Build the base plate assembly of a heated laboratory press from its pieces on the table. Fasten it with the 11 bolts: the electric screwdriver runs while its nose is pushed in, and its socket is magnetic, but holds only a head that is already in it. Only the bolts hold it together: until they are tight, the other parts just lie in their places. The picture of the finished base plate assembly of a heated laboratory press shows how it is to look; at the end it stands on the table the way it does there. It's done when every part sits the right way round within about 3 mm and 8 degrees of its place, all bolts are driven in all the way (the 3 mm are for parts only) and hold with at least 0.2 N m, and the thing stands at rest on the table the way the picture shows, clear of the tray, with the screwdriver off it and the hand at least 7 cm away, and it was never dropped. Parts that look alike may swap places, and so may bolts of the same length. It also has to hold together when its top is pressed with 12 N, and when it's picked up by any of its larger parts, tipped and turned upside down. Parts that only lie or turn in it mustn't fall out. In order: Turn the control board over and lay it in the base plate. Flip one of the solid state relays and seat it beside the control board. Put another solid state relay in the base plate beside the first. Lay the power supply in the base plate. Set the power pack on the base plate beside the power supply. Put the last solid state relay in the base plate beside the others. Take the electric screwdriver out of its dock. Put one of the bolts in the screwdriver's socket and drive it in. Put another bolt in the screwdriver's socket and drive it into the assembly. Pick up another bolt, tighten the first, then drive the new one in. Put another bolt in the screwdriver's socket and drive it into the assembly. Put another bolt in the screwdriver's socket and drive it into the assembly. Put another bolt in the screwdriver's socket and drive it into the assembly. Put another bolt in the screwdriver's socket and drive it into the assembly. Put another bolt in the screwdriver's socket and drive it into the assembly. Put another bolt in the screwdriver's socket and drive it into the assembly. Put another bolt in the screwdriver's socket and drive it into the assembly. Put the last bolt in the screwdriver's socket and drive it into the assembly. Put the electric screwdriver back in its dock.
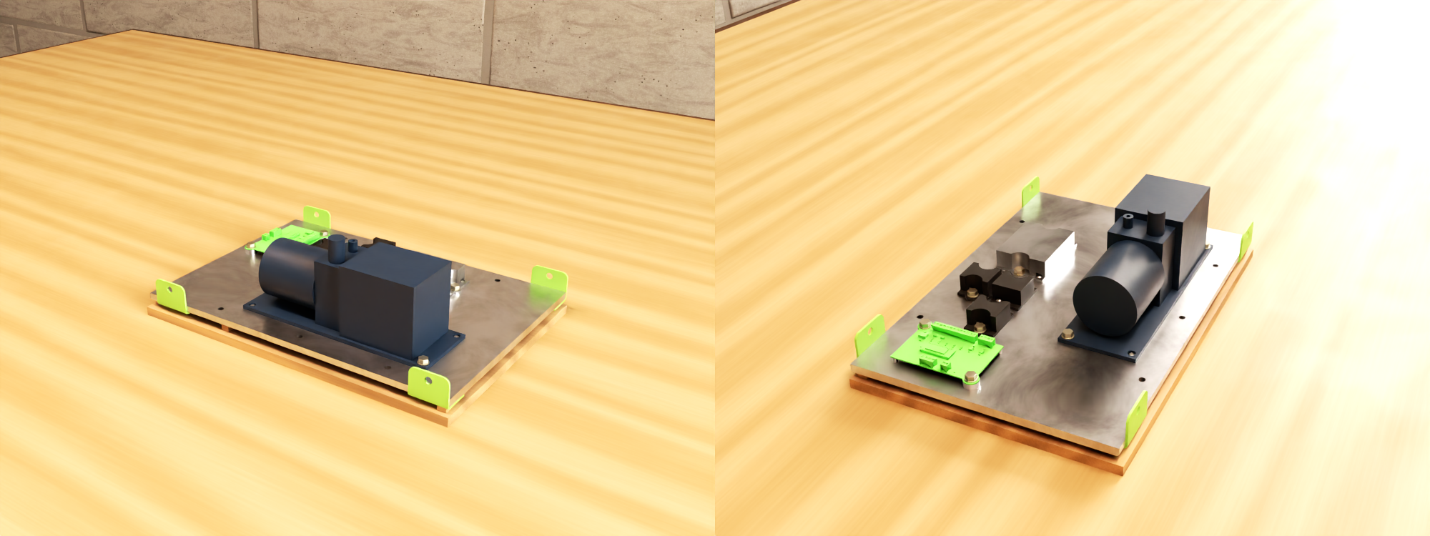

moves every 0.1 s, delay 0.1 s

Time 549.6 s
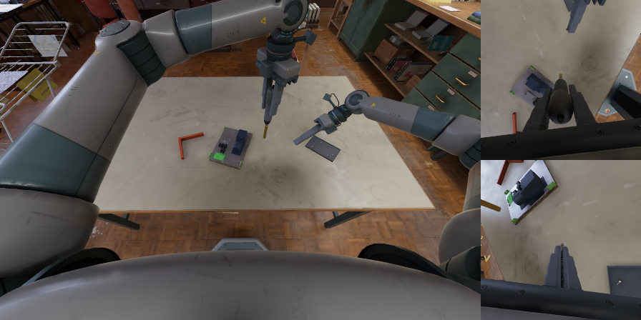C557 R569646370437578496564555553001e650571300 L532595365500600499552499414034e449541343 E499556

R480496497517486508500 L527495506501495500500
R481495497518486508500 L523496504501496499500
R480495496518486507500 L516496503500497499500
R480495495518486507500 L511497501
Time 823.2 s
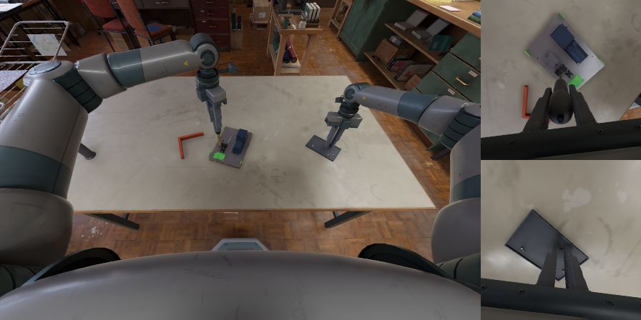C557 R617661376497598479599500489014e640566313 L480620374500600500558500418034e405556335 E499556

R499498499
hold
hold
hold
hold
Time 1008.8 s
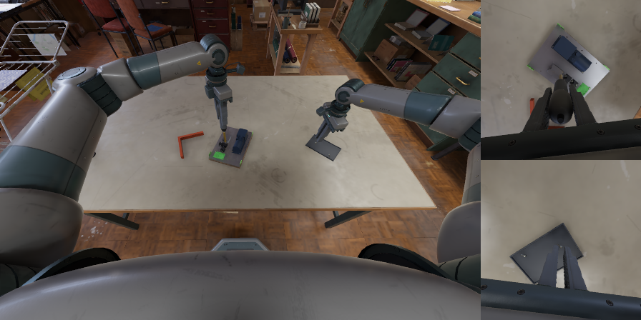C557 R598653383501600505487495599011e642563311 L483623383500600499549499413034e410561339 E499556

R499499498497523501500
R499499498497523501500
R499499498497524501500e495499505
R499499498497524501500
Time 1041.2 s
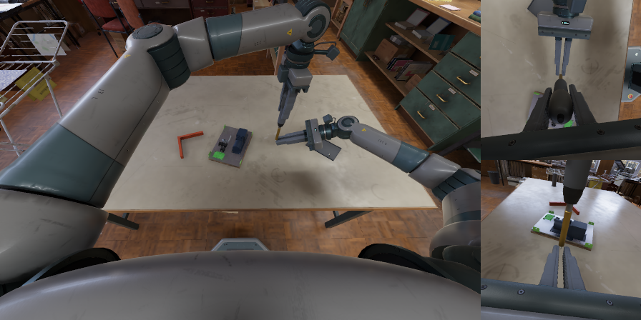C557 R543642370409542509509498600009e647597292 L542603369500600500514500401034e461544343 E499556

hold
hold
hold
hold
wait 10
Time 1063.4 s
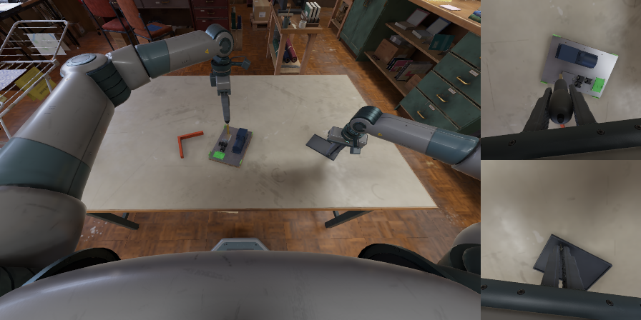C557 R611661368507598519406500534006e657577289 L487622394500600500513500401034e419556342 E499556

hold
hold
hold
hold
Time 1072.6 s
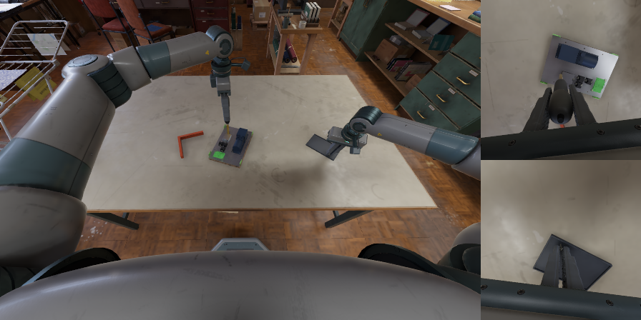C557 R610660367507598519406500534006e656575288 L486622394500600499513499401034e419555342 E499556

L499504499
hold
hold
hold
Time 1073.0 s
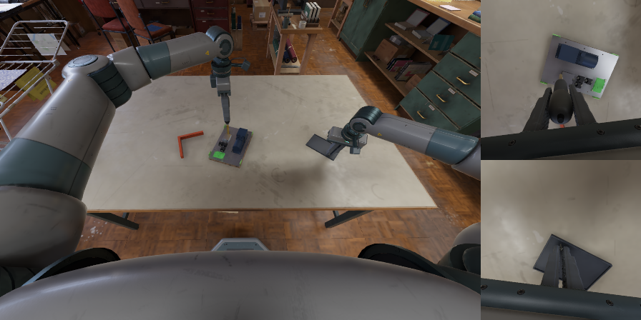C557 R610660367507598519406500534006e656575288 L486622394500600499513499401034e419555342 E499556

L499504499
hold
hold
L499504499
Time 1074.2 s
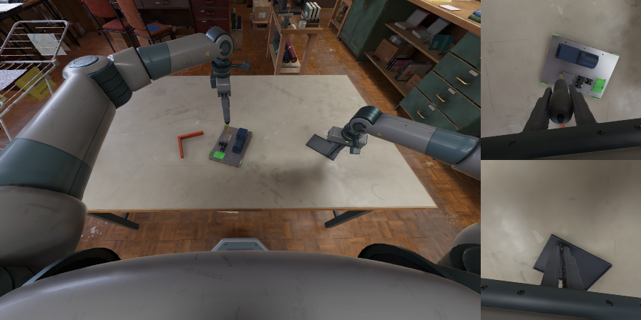C557 R610660367507598519406500534006e656575288 L486622394500600499513499401034e419556342 E499556

hold
hold
hold
hold
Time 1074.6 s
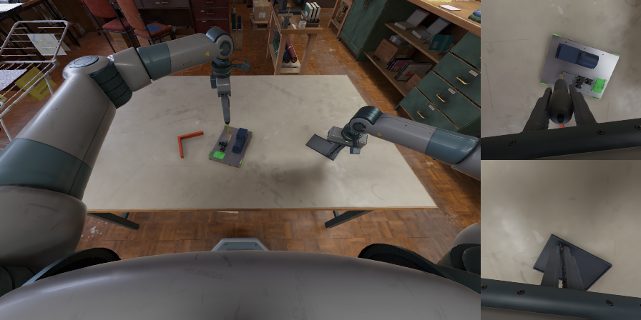C557 R610660367507598519406500534006e656575288 L486622394500600499513499401034e419556342 E499556

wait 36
R499499499
R500496501
R501491504
R504490513
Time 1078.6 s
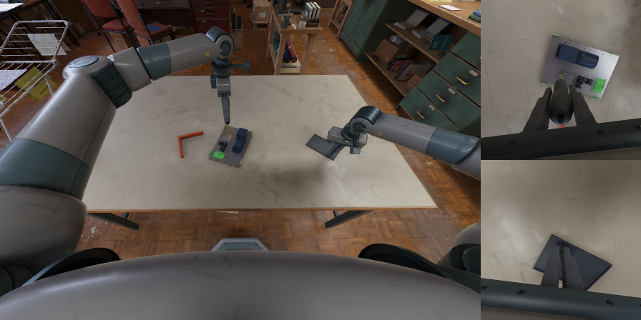C557 R610659367507598519406500534006e656575288 L486622394500600499513499401034e419556342 E499556

R506493519
R506500519
R505505513
R502506505
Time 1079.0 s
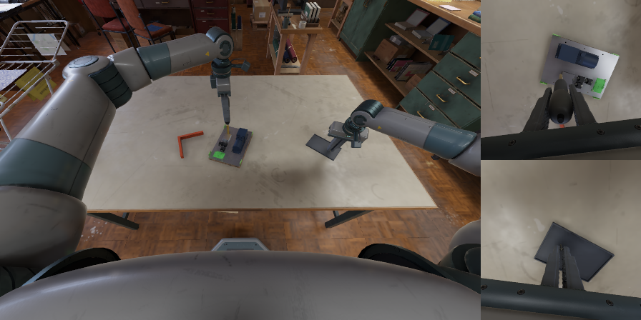C557 R612658373507598519406500534006e654575290 L486622394500600499513499401034e419556342 E499556

R500504501501501500508
hold
hold
hold
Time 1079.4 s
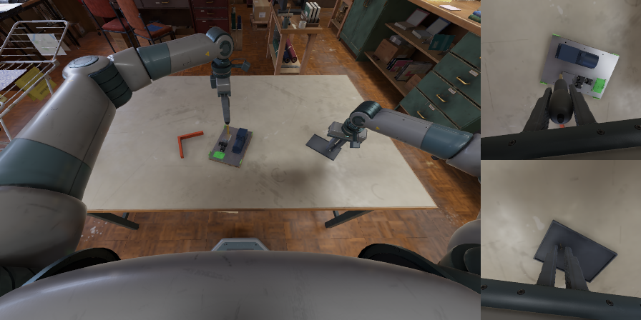C557 R612659374507598519406500535014e654576291 L486622394500600499513499401034e419556342 E499556

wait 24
R500498499
R500491499
R499482499
R499477499499504501500
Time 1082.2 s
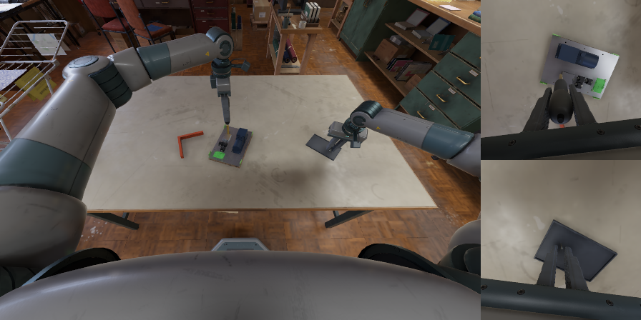C557 R613658374507598520406500535014e654576290 L486622394500600499513499401034e419556342 E499556

R499479499499511502500
R499485498498517503500
R499491498498521504500
R499495497498523505500
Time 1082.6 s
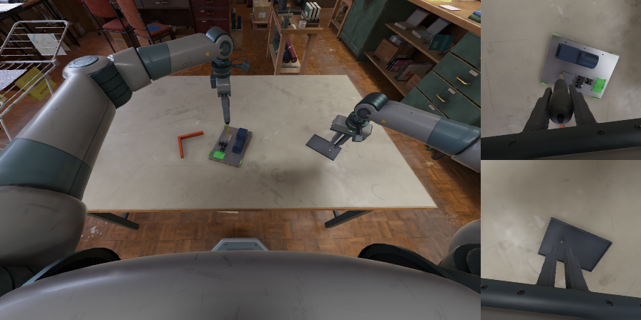C557 R613652373507598517412498547014e654573291 L486622394500600499513499401034e419556342 E499556

R498497497498524505503
R499498497498524504500
R499499497498524504497
R499499498498524503500
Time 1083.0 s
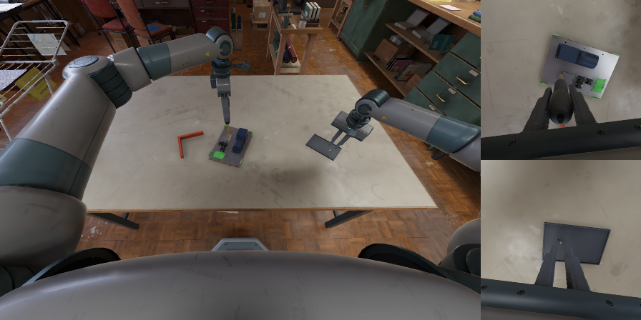C557 R613651373506599513428495569017e654574292 L486622394500600499513499401034e419556342 E499556

R499499498498524503500
R498499498498524503500
R499499497498524503500
R499499497498524503500
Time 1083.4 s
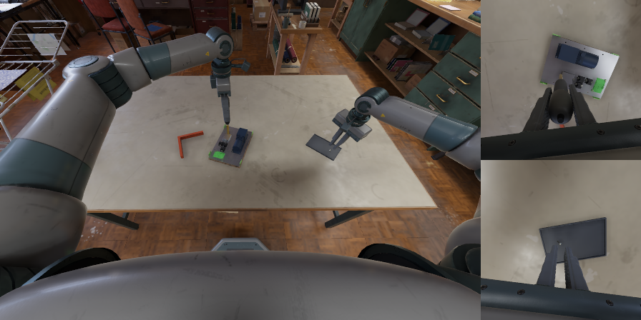C557 R613651372505599509451495587014e653575293 L486622394500600499513499401034e419556342 E499556

R499499497498524502497
R499499498498524502496
R499500497498524502500
R498500497498524502500
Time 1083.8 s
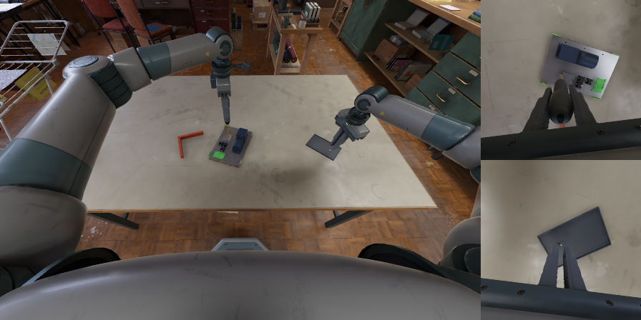C557 R613651371504600505477496597010e652576294 L486622394500600499513499401034e419556342 E499556

R498500497498524501500
R498499498497524501500
R499499498497524501500
R500499498497524501504
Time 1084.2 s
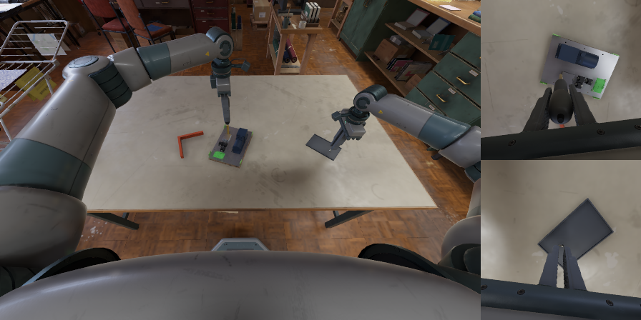C557 R612652371503600501506499600010e651577295 L486622394500600499513499401034e419556342 E499556

R500499497498524500500
R499499497498524500497e496500506
R499498497498524500500
R499498497497524500500
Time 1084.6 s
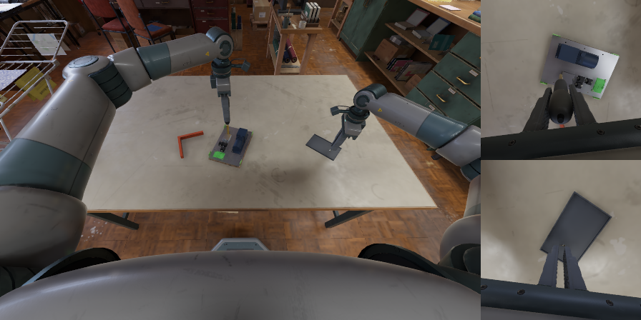C557 R612652370502600497533502594011e650578296 L486622394500600499513499401034e419556342 E499556

R499499497497524499500
R499499497497524499500
R499499498497524499500
R499498498497524499500
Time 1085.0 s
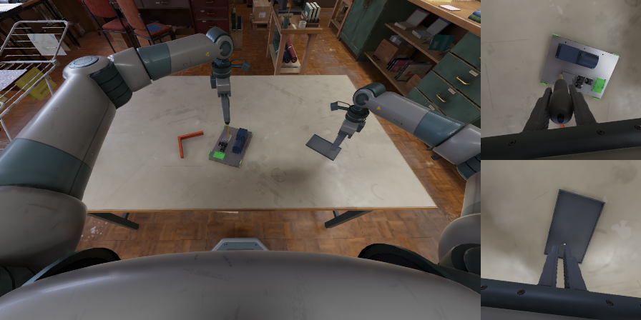C557 R612652369502600493559504581011e649578297 L486623394500600499513499401034e419556342 E499556

R499498497497524498500
R499498497497524498500
R499498497497524498500
R499499498497524498500
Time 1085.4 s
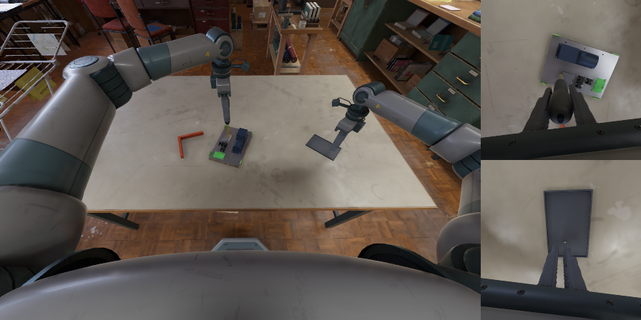C557 R612652368501599489579506561011e648579299 L486623394500600499513499401034e419556342 E499556

R498499498497523497500
R499499498496523497500
R499500497496524497500
R499501498497524497500
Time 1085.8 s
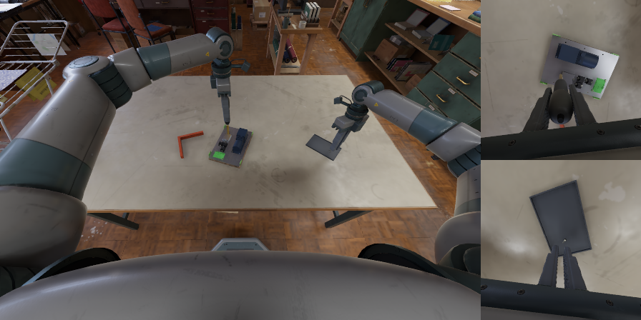C557 R612652368500599485593505537011e647580300 L486623394500600499513499401034e419556342 E499556

R499503498497524496503
R499505498497522496500
R498507497497520496497
R499510498498515497500
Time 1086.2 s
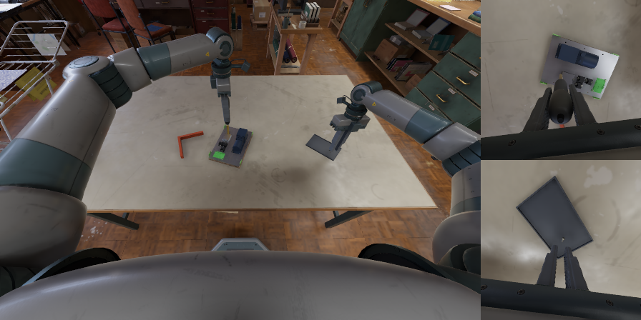C557 R612653367499598481599502510014e645581301 L486623394500600499513499401034e419556342 E499556

R499512499498510498500
R499510499499505499500
hold
hold
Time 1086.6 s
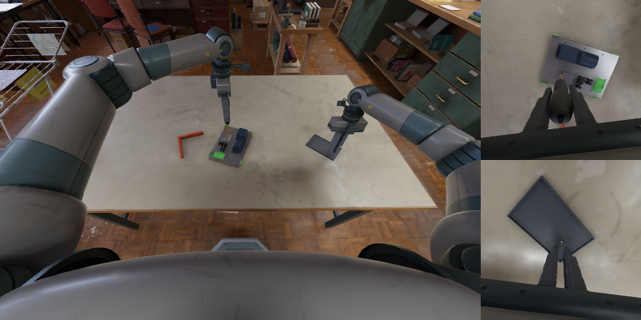C557 R612657367499598479600500498011e644583302 L486623394500600499513499401034e419556342 E499556

R499499500500500500503
hold
R499499500500500500497
hold
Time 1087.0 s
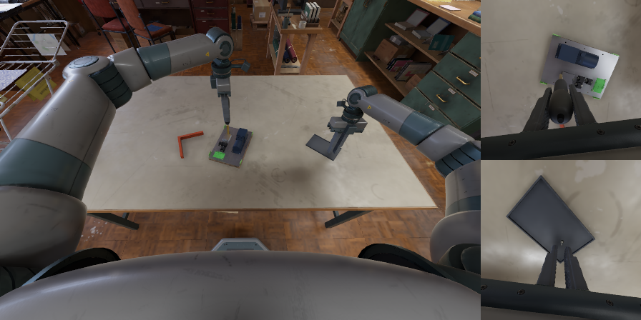C557 R612657367499598479600500498014e643583302 L486623394500600499513499401034e419556342 E499556

hold
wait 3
R499499499500500500503
hold
R499499499500500500497
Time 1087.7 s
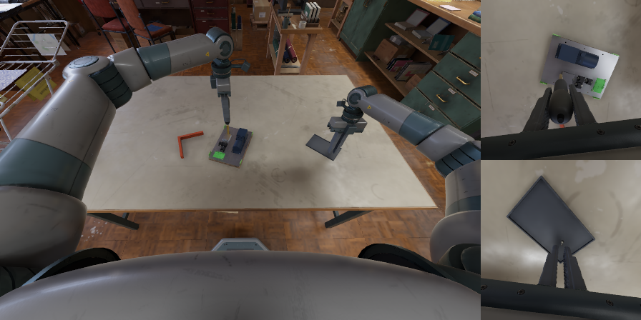C557 R612657367499598479600500498014e643583302 L486623394500600499513499401034e419556342 E499556

hold
hold
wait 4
R500499500501500500503
hold
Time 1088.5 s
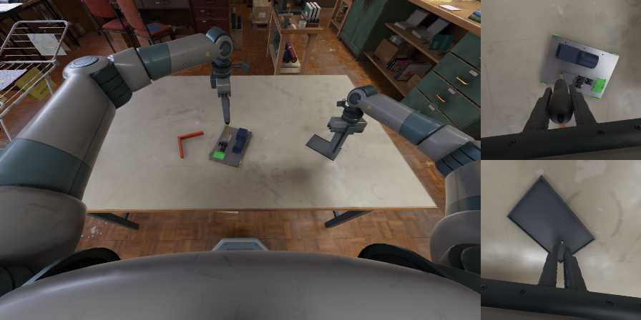C557 R612657367499598479600501498011e643583302 L486623394500600499513499401034e419556342 E499556

R499499499500500500497
R499498499
hold
hold
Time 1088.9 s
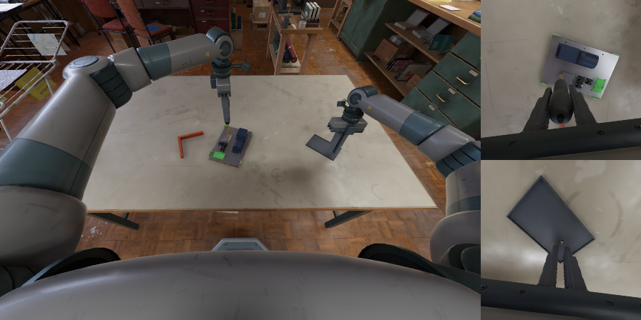C557 R612657367499598479600501498011e644583302 L486623394500600499513499401034e419556342 E499556

hold
hold
R499499499500500500503
hold
R499499499500500500497
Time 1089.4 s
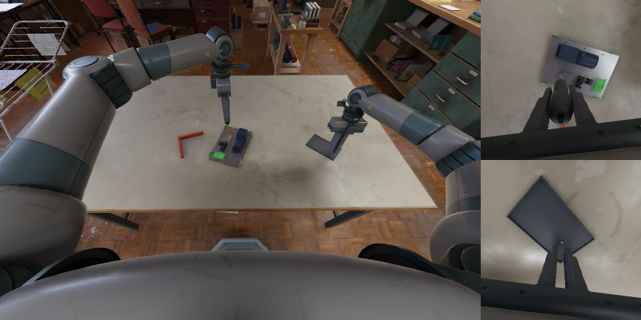C557 R612657367499598479600501498014e644583302 L486623394500600499513499401034e419556342 E499556

hold
hold
hold
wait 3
R499499500500500499503
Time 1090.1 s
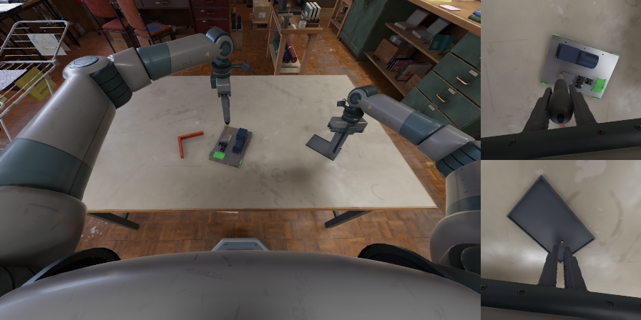C557 R612657367499598479600501498011e644583302 L486623394500600499513499401034e419556342 E499556

hold
R499499500501500500497
hold
R499501499500499500500
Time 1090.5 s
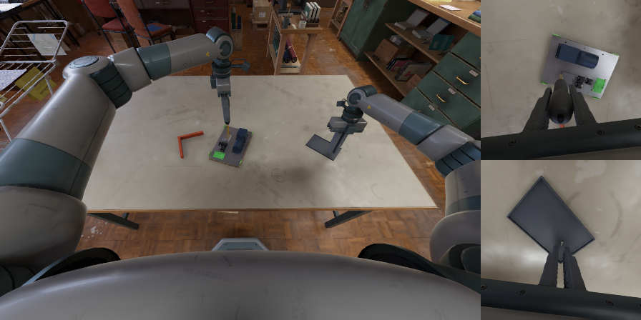C557 R612657367499598479600500498010e643583302 L486623394500600499513499401034e419556342 E499556

R499502499
R499503499
R499503499
R499504499
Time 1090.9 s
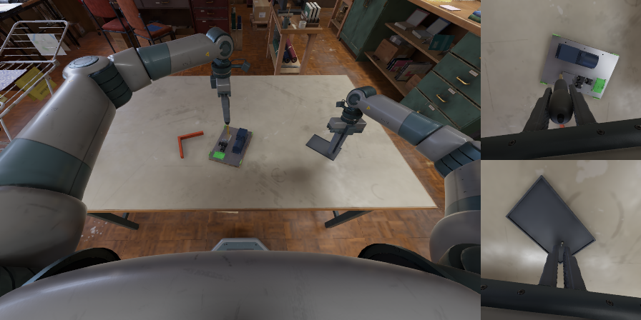C557 R612658367499598479600500499010e643584302 L486623394500600499513499401034e419556342 E499556

R499504499501500500500
R499503499
R499502499
R499502499
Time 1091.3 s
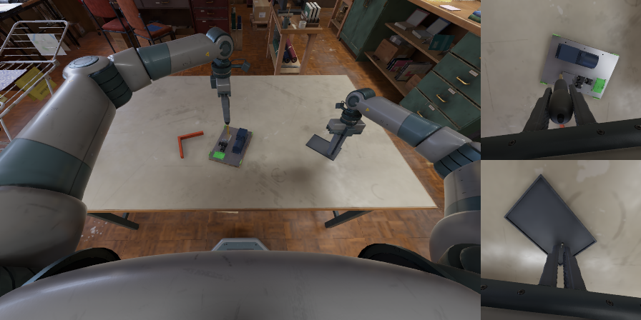C557 R612660367499598480600500499010e643584302 L486623394500600499513499401034e419556342 E499556

hold
R499499499 L499498499
hold
hold
L499501499
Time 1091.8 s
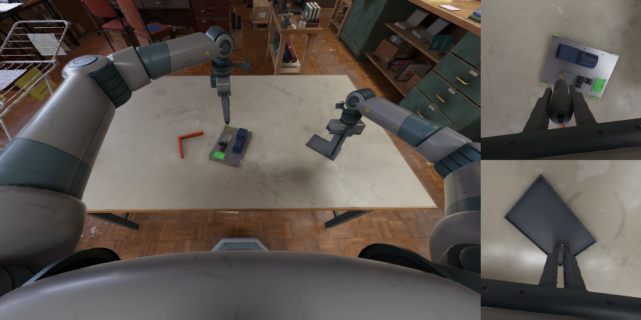C557 R612660367499598480600500499010e643584302 L486622394500600499513499401034e419555342 E499556

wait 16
R499499500
R499499501
hold
hold
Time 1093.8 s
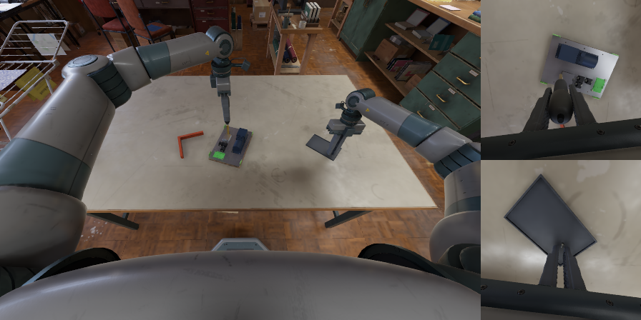C557 R613661368500598480600500499010e645586303 L487623394500600499513499401034e420557342 E499556

R500500500
R500500500500500500497
hold
R499500499500500500497
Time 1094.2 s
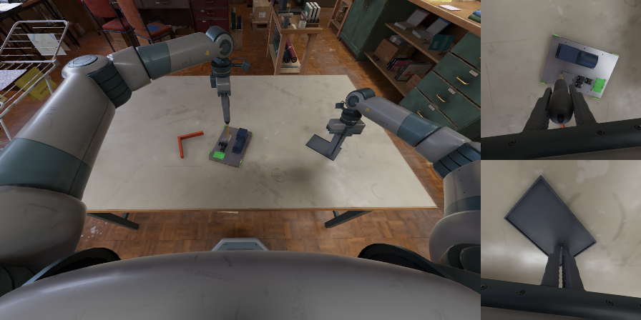C557 R613661368499598480600500499004e645586304 L487623394500600499513499401034e420557342 E499556

hold
R499500499
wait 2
R499500499500500500509
hold
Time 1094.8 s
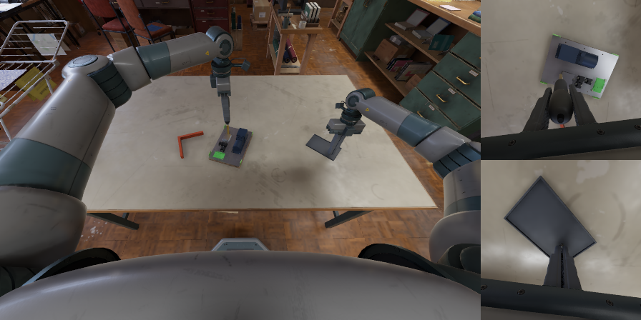C557 R613661368499598480600500499001e645586304 L487623394500600499513499401034e420557342 E499556

hold
hold
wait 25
R500499499500500500490
R500493499 L499496499
